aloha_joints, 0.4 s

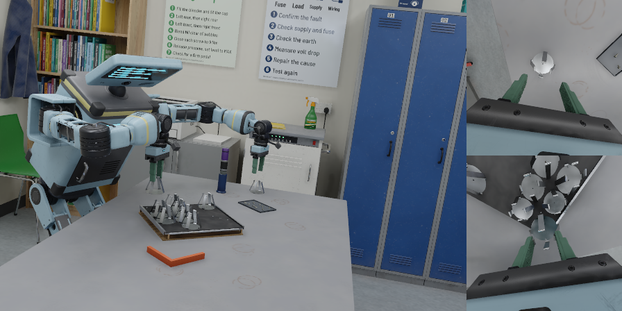R joints 118 19 -82 115 -89 98 81, 394 -26 159, 1 0 -100, 26 -96 0, 43. L joints 138 81 -114 77 -86 85 2, 448 636 112, -1 0 -100, 14 -99 0, 66. Torso joints 364. Base. Camera 1652 -1440 649, -54 82 -20, 82 56 11
[2.409, 1.419, -1.985, 1.335, -1.501, 1.478, 0.038, 0.60, 2.056, 0.333, -1.429, 2.013, -1.553, 1.705, 1.409, 0.39, 0.364, 0.000, 0.000, 0.000]

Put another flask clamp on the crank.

[2.409, 1.419, -1.985, 1.335, -1.501, 1.479, 0.038, 0.60, 2.033, 0.328, -1.455, 2.015, -1.589, 1.693, 1.413, 0.30, 0.364, 0.000, 0.000, 0.000]
